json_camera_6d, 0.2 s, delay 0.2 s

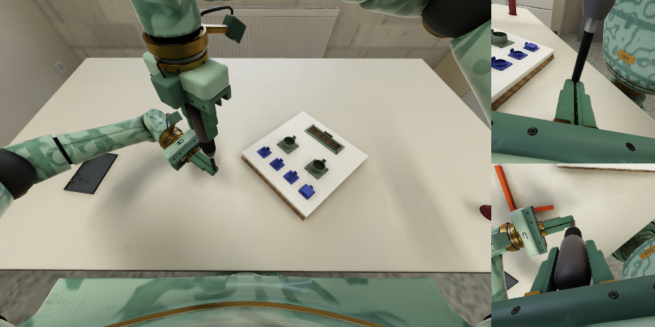R -79 -68 326, 0 53 85, 82 48 -31, 34. L -88 16 470, 80 58 -13, -58 69 -43, 1. Base. Head 0 58. Camera 511, 0 -53 -85
{"right": {"position": [-0.079, -0.068, 0.326], "rotation": [0.572, -0.695, 0.435, 0.820, 0.484, -0.305], "gripper": 0.034}, "left": {"position": [-0.088, 0.016, 0.470], "rotation": [0.161, -0.424, -0.891, -0.577, 0.692, -0.434], "gripper": 0.001}, "base": [0.000, 0.000, 0.000], "head": [0.000, 1.013]}

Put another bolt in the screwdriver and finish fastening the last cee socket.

{"right": {"position": [-0.079, -0.068, 0.324], "rotation": [0.579, -0.694, 0.427, 0.815, 0.492, -0.305], "gripper": 0.000}, "left": {"position": [-0.088, 0.015, 0.469], "rotation": [0.154, -0.429, -0.890, -0.576, 0.693, -0.434], "gripper": 0.000}, "base": [0.000, 0.000, 0.000], "head": [0.000, 1.013]}
